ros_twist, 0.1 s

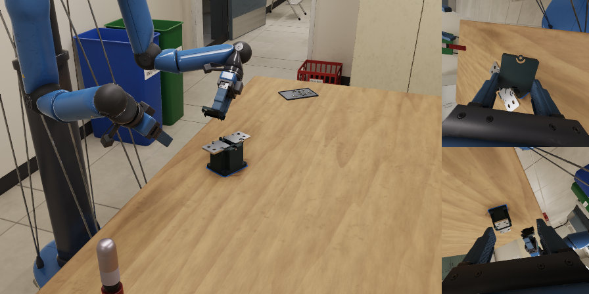R 362 -151 192, 8 72 -69, -93 31 22, 76. L 425 152 144, -8 -73 -68, -9 69 -72, 59. Base. Camera 942 -1146 737, -33 83 -46, 93 36 -2

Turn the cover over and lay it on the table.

right_twist: {linear: {x: 0.022, y: -0.106, z: -0.026}, angular: {x: -0.57, y: 0.51, z: -0.86}}
right_gripper: {position: 0.076}
left_twist: {linear: {x: 0.076, y: 0.116, z: -0.059}, angular: {x: 0.85, y: -0.37, z: -0.33}}
left_gripper: {position: 0.049}
cmd_vel: {linear: {x: 0.000, y: 0.000}, angular: {z: 0.00}}
